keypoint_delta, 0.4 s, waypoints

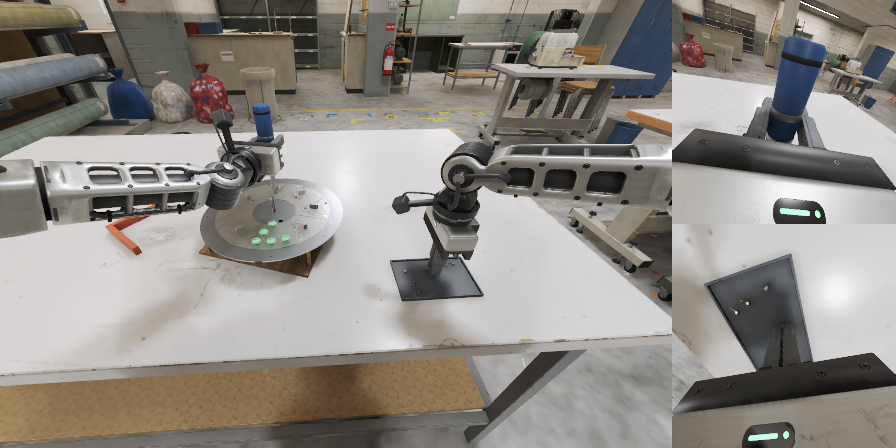R 192 382 356, 0 100 0, -2 0 100, 2. L -145 217 579, 19 0 98, 98 0 -19, 34. Base. Head -4 38. Camera 397, 0 62 79, 100 0 0

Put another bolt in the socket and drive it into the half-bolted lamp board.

R501500500500500504500500495 L500507500467500506533499493
